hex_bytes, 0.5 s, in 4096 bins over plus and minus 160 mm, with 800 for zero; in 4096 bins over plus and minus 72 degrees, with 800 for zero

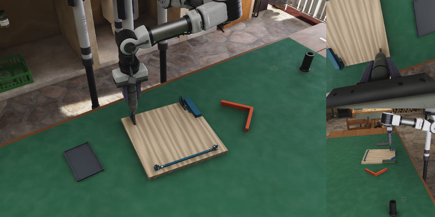R -111 746 886, 0 100 -1, -92 0 -39, 35. Base. Camera 896, 0 67 74, 100 0 0

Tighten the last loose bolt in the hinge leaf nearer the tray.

817809797800800800FFF800800800
